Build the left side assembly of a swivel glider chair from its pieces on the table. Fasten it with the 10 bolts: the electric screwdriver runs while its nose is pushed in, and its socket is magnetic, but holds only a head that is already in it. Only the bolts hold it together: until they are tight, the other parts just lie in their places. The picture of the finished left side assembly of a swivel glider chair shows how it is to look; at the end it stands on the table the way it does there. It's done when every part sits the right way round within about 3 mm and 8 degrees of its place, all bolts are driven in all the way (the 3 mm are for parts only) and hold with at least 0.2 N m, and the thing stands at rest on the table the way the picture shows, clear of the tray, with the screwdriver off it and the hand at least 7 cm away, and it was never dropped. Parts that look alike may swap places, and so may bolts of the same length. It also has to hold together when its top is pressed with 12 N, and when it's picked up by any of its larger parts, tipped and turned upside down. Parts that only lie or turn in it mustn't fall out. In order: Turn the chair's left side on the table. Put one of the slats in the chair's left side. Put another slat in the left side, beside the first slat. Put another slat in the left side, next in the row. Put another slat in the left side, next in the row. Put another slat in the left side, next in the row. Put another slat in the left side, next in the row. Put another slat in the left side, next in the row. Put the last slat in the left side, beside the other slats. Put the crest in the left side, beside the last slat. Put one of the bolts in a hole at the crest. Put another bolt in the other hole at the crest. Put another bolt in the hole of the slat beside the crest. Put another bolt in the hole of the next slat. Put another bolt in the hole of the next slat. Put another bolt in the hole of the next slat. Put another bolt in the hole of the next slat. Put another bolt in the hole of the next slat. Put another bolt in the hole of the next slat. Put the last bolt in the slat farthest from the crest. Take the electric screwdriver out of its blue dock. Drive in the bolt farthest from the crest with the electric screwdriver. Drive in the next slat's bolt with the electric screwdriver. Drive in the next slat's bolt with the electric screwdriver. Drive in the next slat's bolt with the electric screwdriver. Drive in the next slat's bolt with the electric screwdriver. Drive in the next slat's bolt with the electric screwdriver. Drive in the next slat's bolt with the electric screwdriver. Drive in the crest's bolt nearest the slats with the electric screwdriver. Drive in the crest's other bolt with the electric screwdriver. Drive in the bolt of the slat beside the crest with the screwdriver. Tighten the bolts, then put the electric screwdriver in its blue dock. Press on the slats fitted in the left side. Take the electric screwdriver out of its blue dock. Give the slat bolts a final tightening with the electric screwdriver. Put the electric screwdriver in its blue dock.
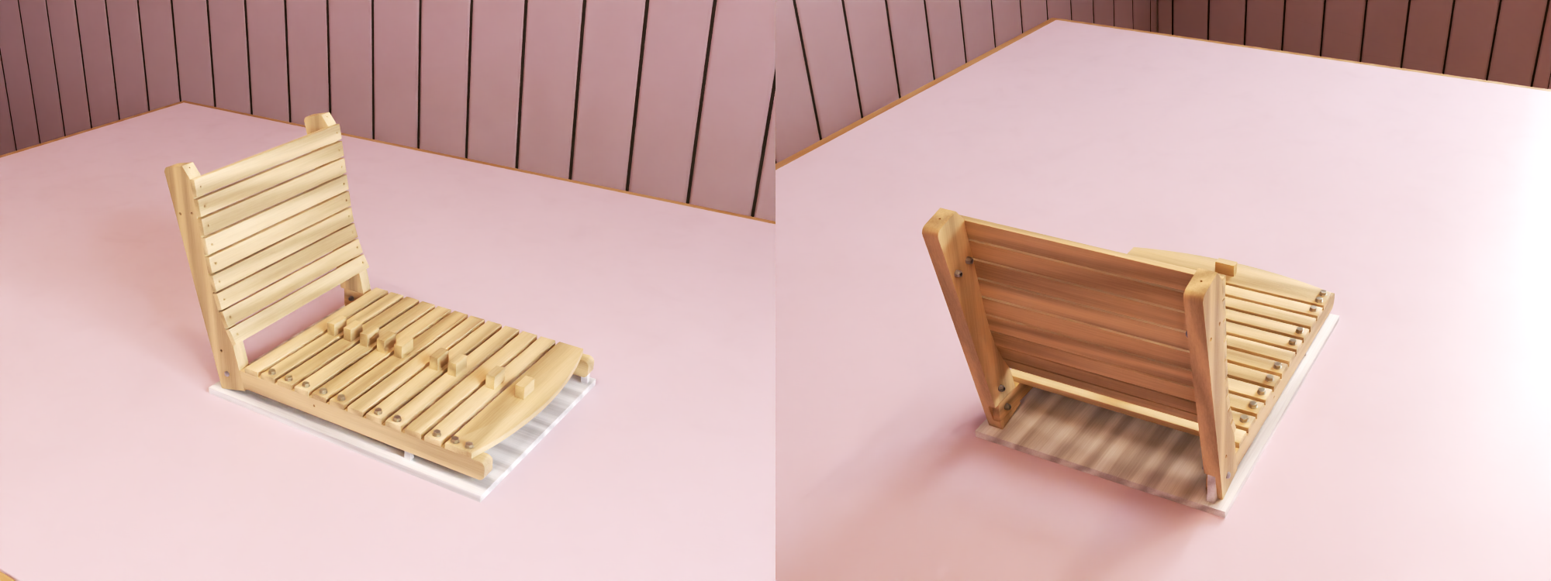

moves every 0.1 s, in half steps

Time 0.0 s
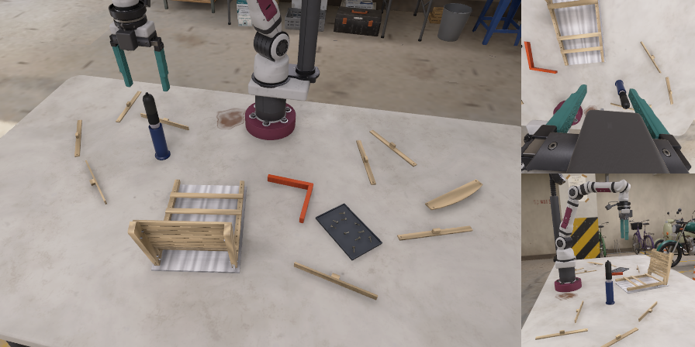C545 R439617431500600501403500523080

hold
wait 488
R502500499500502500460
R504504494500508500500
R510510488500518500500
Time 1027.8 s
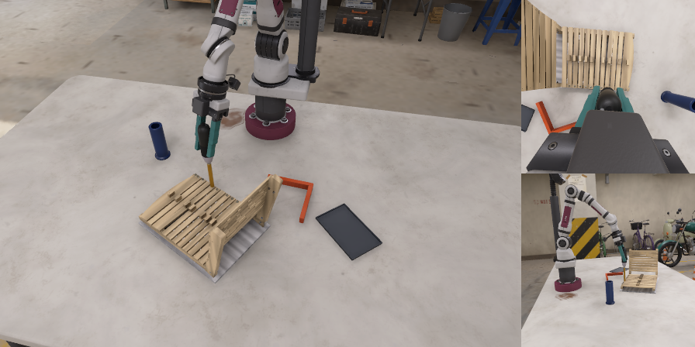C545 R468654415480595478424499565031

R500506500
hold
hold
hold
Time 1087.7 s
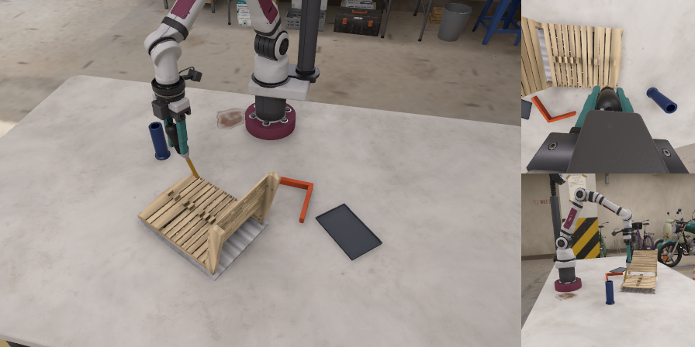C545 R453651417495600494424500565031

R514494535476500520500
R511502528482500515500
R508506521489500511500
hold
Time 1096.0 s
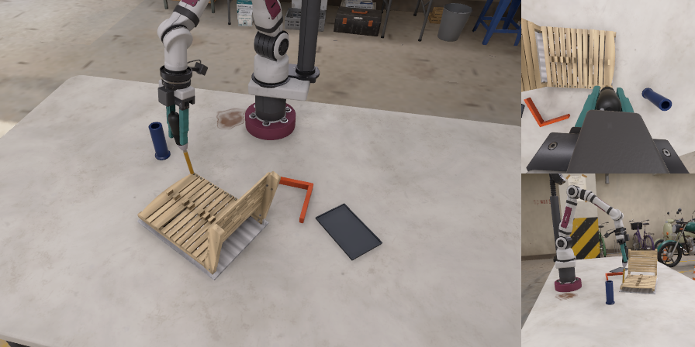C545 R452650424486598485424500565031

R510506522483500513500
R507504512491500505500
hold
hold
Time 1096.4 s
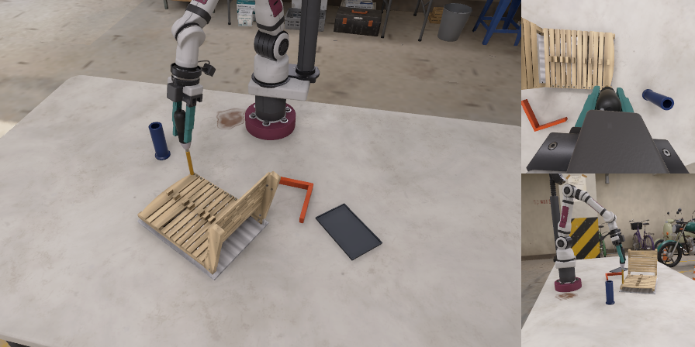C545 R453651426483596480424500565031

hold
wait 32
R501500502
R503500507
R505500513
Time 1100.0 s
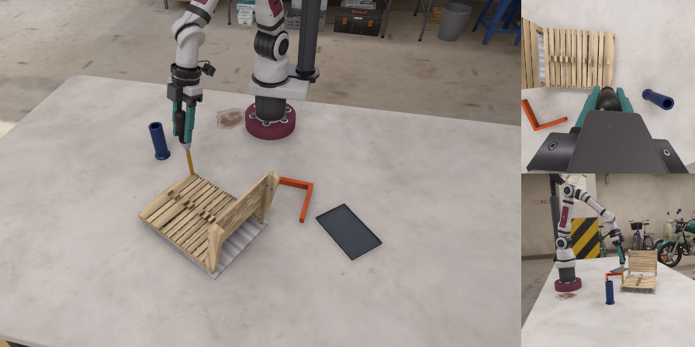C545 R454651426483596480424500565031

R504500511
hold
R501504502
R500508500
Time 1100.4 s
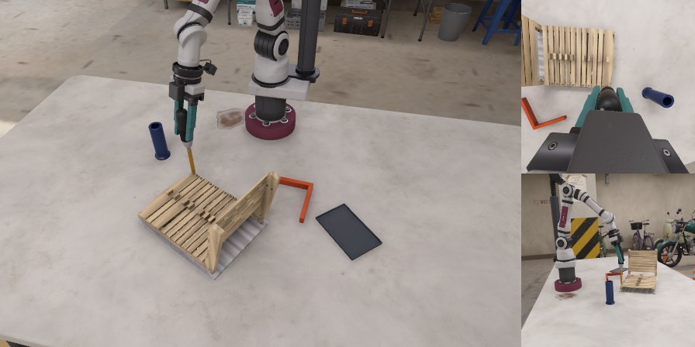C545 R454652428483596480424500565031

R500510500
R500510500
R500510500
R500508500
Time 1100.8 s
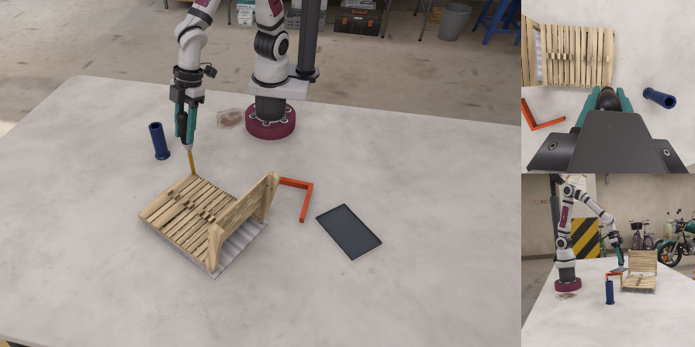C545 R454654428483596480424500565031

hold
hold
R500506500
R500508500
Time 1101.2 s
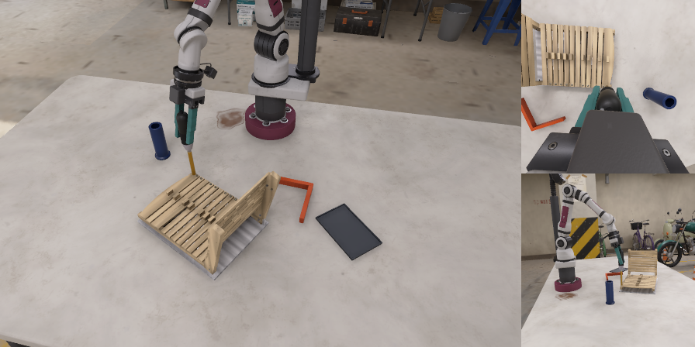C545 R454654428483596480424500565031

hold
hold
hold
hold
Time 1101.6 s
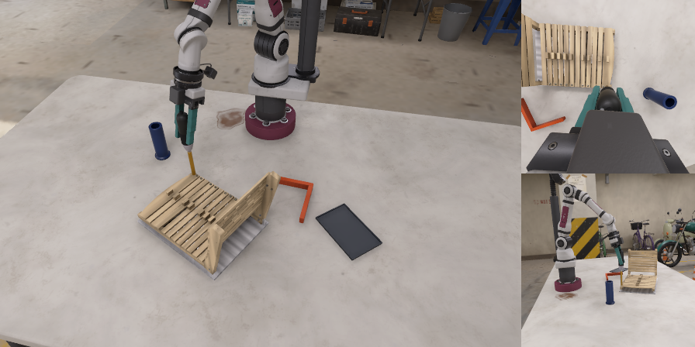C545 R454654428483596480424500565031

hold
R500508500
hold
hold
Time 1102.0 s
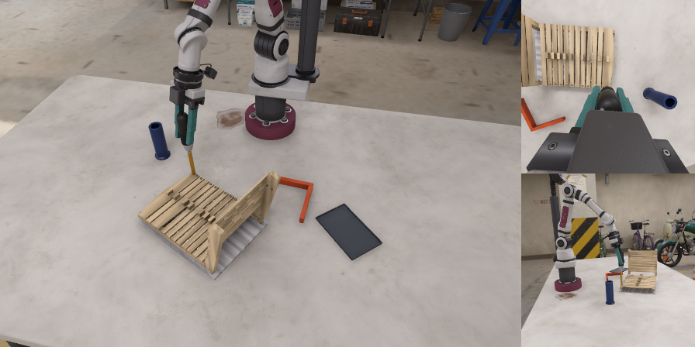C545 R454654428483596480424500565031

hold
R499504498
R495500493502500499500
R488498485505500496500
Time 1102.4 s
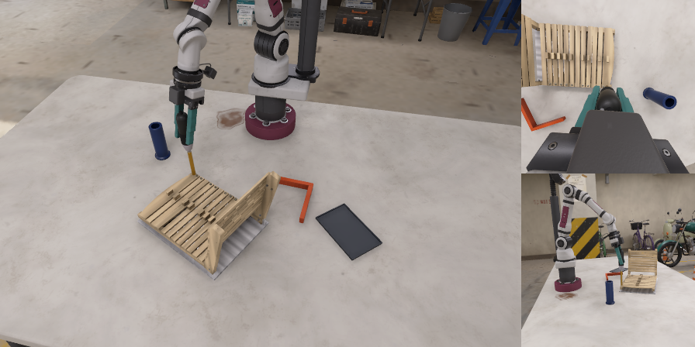C545 R454654427483597481424500565031

R477502474512500491500
R473508468516500485500
R469510463520500484500
R471510464519500482500
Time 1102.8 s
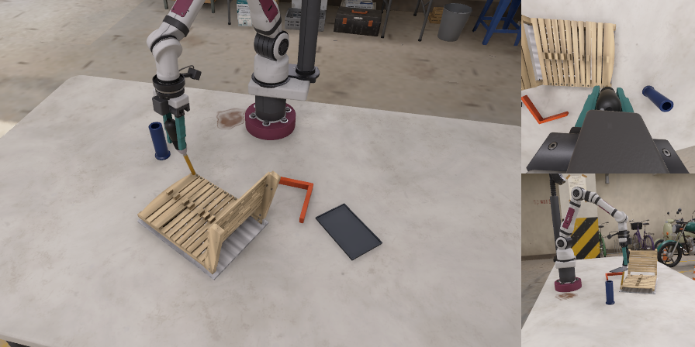C545 R449654422496600497424499565031

R478512472518500485500
R487510483512500487500
R493504492505500492500
R497496497501500497500
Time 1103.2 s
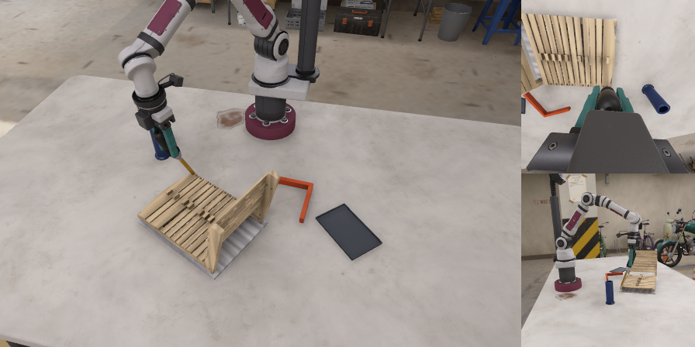C545 R446656418506599509424499565031

R499486498
R502480499496500501500
R506480500496500501500
R513484499495500504500
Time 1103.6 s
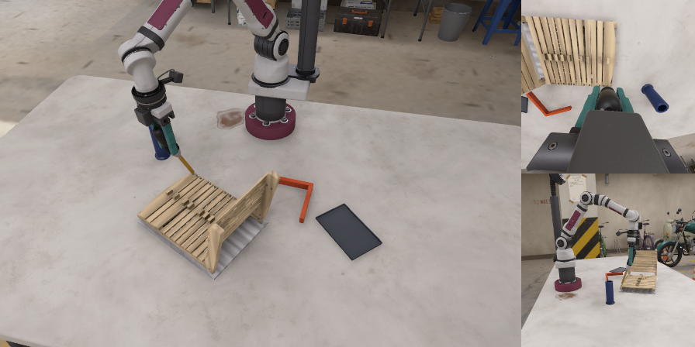C545 R446653418505600507424500565031

R523486498492500507500
R533486496487500511500
R541488495483500513500
R546490497482500514500
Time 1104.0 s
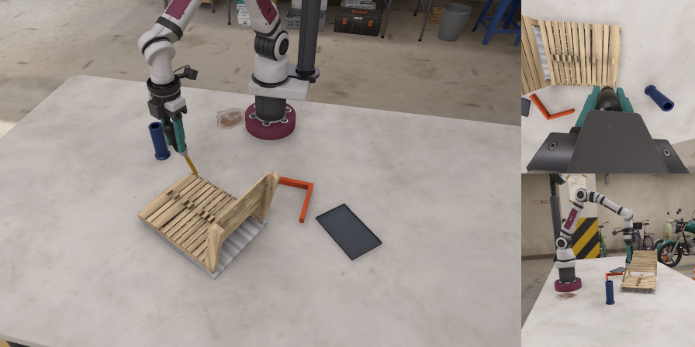C545 R452651417497600498424499565031

R548492497480500516500
R547494495482500515500
R542498497483500513500
R535502497487500509500
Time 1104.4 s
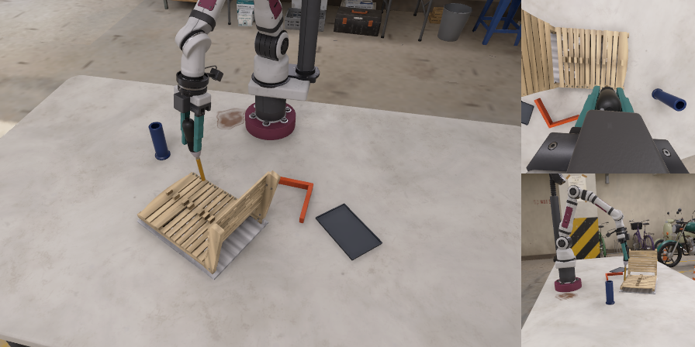C545 R462650416486598485424499565031

R525504497490500506500
R516504496495500504500
hold
R502500499
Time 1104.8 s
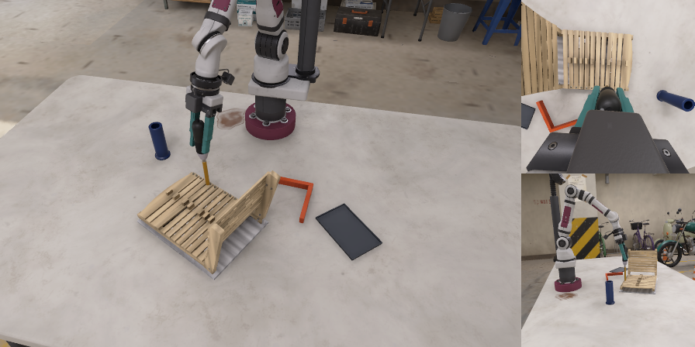C545 R465651416482596480424499565031

hold
hold
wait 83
R504500505
R509500512
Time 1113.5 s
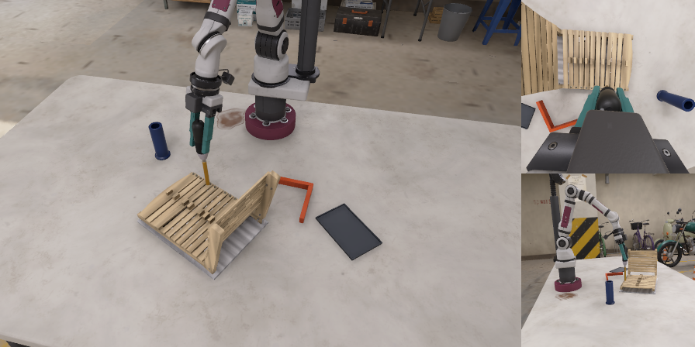C545 R466652416482596480424499565031

R508500510
R504502505
R501506502500500500500
R500508500
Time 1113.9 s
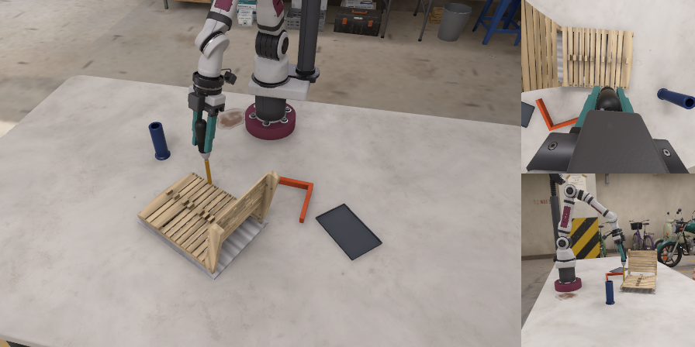C545 R467652417482596480424499565031

R500510500
R500512500
R500512500
hold
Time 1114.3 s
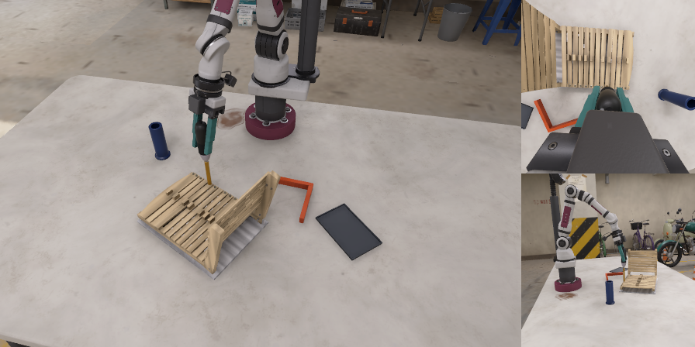C545 R467654417482596480424499565031

hold
hold
R500506500
hold
